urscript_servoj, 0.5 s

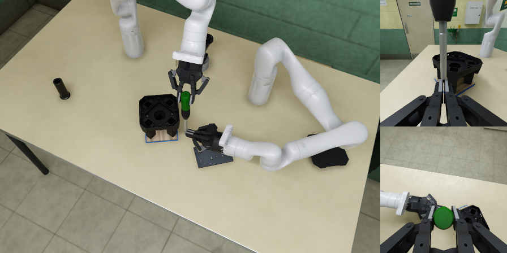R joints 38 35 -49 67 54 80 106, 442 148 1123, 49 9 -86, 18 -98 0, 31. L joints -64 103 -85 111 31 44 78, 445 171 899, 0 -98 -20, -100 0 -1, 2. Camera 1017 433 1987, -47 -22 -85, -43 90 1
servoj([0.6628, 0.6050, -0.8495, 1.1674, 0.9472, 1.3900, 1.8447]) # right
rq_move(164) # right
servoj([-1.1166, 1.8045, -1.4805, 1.9338, 0.5438, 0.7629, 1.3602]) # left
rq_move(250) # left

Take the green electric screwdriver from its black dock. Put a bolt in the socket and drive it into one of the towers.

servoj([0.5534, 0.5766, -0.9261, 1.2429, 0.9154, 1.2831, 2.0212]) # right
rq_move(255) # right
servoj([-1.1164, 1.8047, -1.4814, 1.9345, 0.5429, 0.7626, 1.3600]) # left
rq_move(255) # left
